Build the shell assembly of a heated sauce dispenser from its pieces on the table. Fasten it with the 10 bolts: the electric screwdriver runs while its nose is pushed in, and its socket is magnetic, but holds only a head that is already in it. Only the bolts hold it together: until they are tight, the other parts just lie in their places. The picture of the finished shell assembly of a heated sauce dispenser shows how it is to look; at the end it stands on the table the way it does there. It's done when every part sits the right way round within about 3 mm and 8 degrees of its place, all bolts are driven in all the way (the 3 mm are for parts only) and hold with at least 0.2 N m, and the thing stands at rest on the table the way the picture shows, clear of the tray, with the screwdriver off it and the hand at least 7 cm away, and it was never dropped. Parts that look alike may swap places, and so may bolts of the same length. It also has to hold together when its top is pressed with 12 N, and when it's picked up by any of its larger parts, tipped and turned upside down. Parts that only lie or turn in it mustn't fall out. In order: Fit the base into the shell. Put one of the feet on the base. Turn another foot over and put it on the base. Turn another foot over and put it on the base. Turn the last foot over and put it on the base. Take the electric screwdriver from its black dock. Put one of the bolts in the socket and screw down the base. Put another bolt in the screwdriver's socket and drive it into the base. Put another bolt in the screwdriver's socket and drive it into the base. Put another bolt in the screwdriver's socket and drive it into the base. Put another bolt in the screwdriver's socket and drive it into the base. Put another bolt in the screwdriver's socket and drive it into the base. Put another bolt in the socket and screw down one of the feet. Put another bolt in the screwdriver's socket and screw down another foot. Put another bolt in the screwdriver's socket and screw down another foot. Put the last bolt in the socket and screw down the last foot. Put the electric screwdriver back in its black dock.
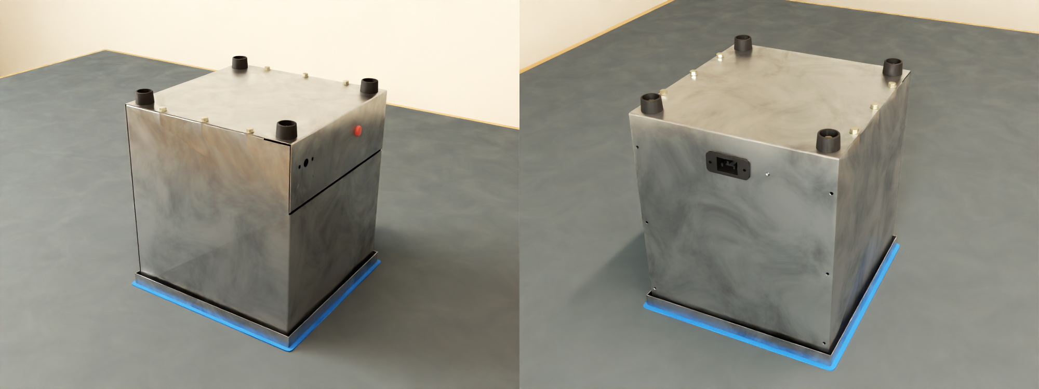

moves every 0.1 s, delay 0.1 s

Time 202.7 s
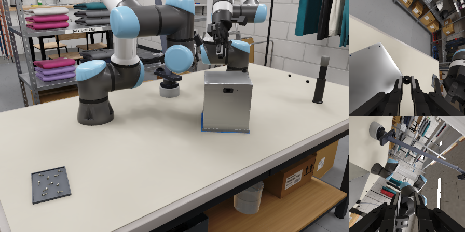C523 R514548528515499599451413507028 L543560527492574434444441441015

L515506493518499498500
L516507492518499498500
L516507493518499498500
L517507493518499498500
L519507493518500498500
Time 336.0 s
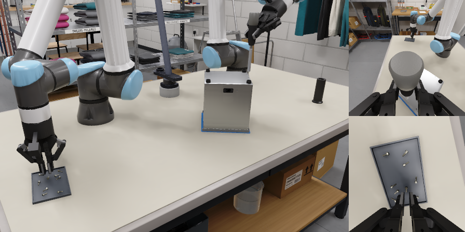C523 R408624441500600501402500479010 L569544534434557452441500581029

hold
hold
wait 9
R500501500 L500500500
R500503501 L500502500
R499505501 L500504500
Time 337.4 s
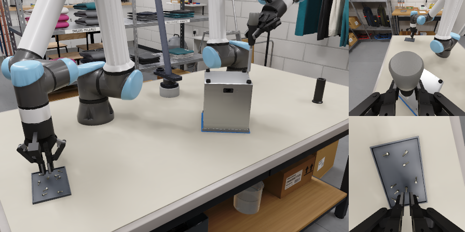C523 R408624441500600501402500479010 L569544534434557452441500581029

R499505501 L500504500
R500504500500500500503 L501503500
R501503500500500500503 L501502500
R501502500500500500496 L500502500
R500501499
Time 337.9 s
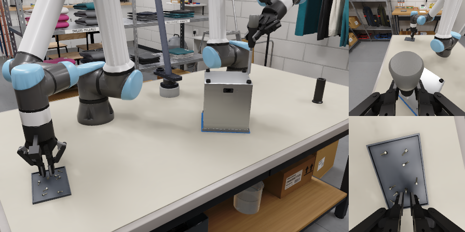C523 R408626441500600502402500479013 L570546534434557452441500581029

R500501498
L500501501
R501501499
L500501500
R501501499 L500501500
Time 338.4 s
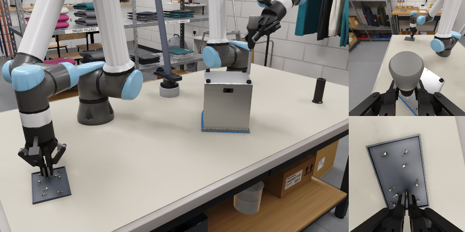C523 R408627440500600501402500479005 L569547534434557452441500581029

L501502500
L501502500
hold
hold
hold
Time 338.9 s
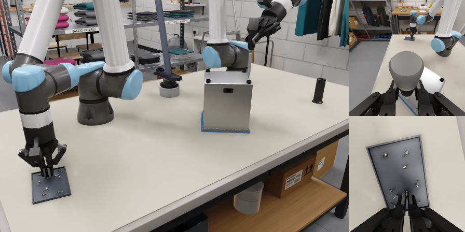C523 R409627440500600501402500479005 L570548534434557452441500581029

L500499500
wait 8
R500501500
hold
hold
hold
hold
hold
hold
R499500501500500500495
L500500500
R500500500 L500502500
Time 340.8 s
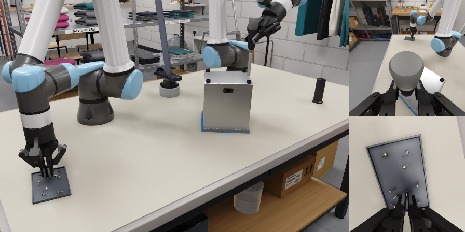C523 R408627440500600501402500479002 L570548534434557452441500581029

L500502499
L500502499
L500502500
hold
hold
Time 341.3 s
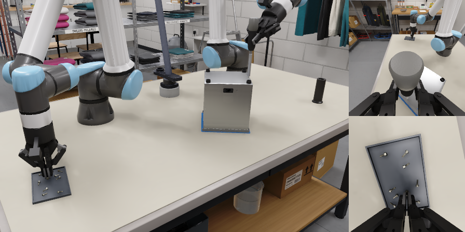C523 R408627440500600501402500479002 L570549534434557452441500581029

L500502500
hold
R500499500
R500498500
R500495500
R502487500
R504478502500499500500
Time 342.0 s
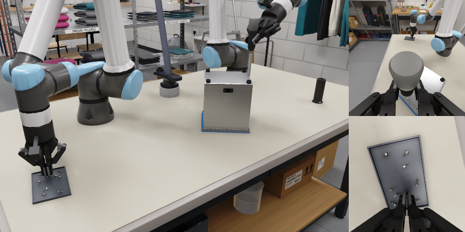C523 R408626440500600501402500479002 L570549534434557452441500581029

R512476506503494498500
R520477510505487497500
R524480512506484496500
R524484513507483495500
R522489512507483495500
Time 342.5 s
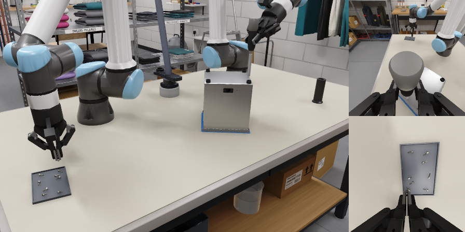C523 R417614445504600508408506461002 L570549534434557452441500581029

R522491512507483494500
R521493511507483494500
R520494509506483494500
R520495509506483494500
R520495509506483494500
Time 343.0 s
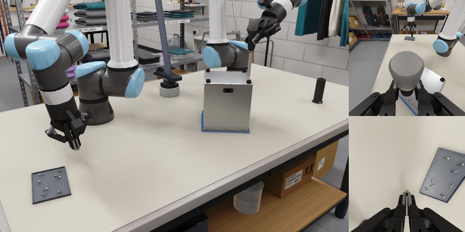C523 R429609451509597521426521436002 L570549534434557452441500581029

R519495510506483494500
R518495510506484494500
R517494510507484493500
R517494509507484493500
R516493508506484493500
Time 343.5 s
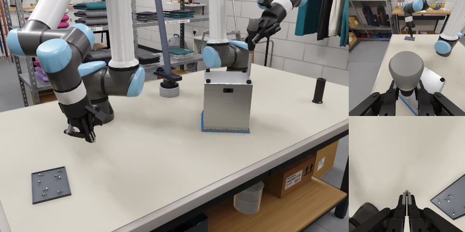C523 R439606456511593535453536420002 L570549534434557452441500581029

R515493509506484493500
R515494509507484492500
R515495509507484492500
R516495509507484492500
R516494508506484492500
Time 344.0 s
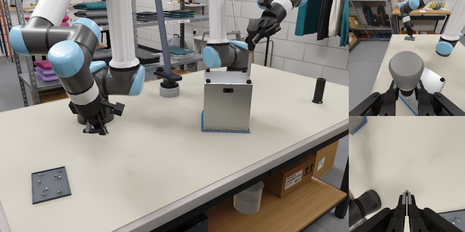C523 R447603461511587548484550415002 L570549534434557452441500581029

R516495508507485492500
R516495507507485492500
R516495508507485492500
R516494508507485491500
R516494508508486491500
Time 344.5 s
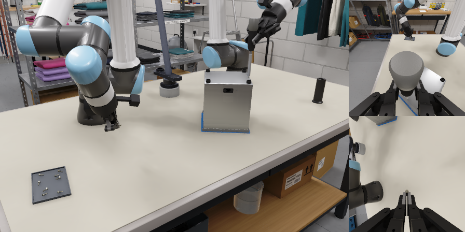C523 R456599465508579561517559421002 L570549534434557452441500581029

R517493508508486491500
R516493510508486490500
R516494511508486490500
R516495510508486491500
R515495509509486491500
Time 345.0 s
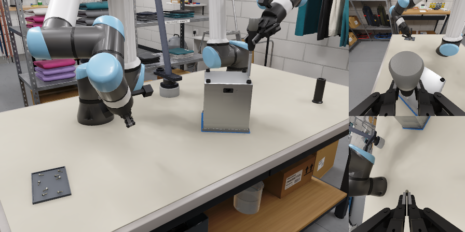C523 R465596470503568573547563439002 L570549534434557452441500581029

R515494509509487490500
R517494510509487490500
R517494510509487490500
R517494509510488490500
R517493509510488490500
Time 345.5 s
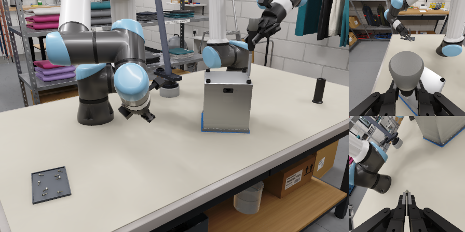C523 R474593475495556582571560463002 L570549534434557452441500581029

R518493510510488490500
R519493509511489489500
R519493509511489489500
R519493509511489490500
R520493510511490490500
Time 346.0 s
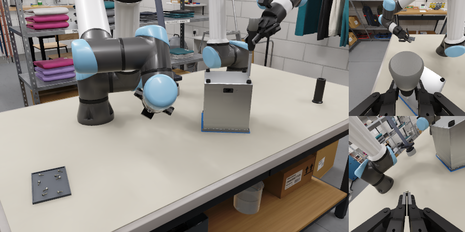C523 R484588480486542590587548491002 L570549534434557452441500581029

R521493511512490490500
R521493511512490490500
R522493512513491490500
R524492513514491489500
R526491514513492490500
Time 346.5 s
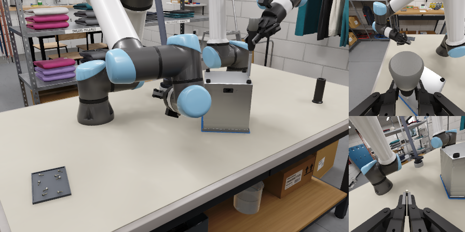C523 R496584486475526593594529517002 L570549534434557452441500581029

R528490516513492490500
R530490520514493490500
R530489523514493491500
R524490526511495493500
R516492528507498496500
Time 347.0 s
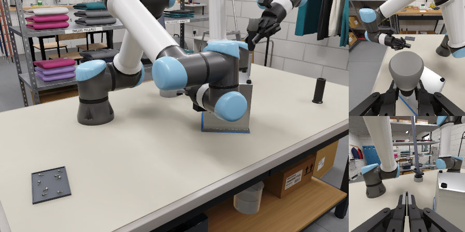C523 R511579496465510593594505535002 L570549534434557452441500581029

R507495525504499498500
R499499519
R496501510
R498501503
hold
